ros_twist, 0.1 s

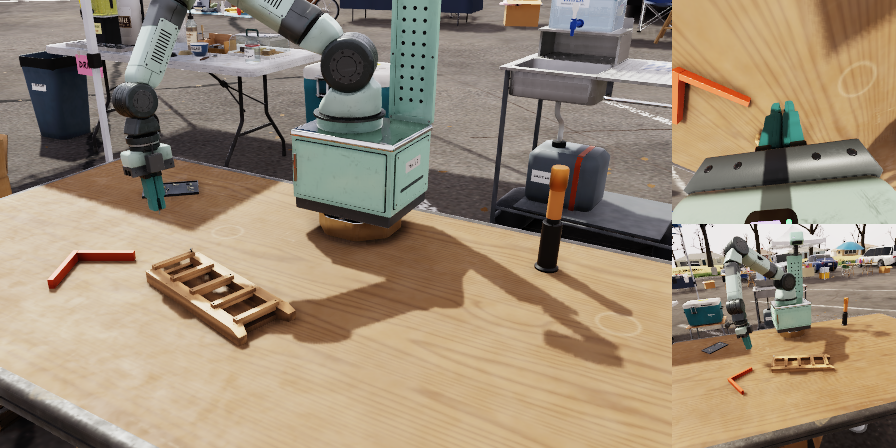R 333 -320 103, 1 13 -99, -95 32 3, 6. Camera 1232 675 616, -78 -47 -40, -52 86 0

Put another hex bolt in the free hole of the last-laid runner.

twist: {linear: {x: 0.183, y: 0.148, z: -0.007}, angular: {x: 0.68, y: -0.11, z: 0.35}}
gripper: {position: 0.000}
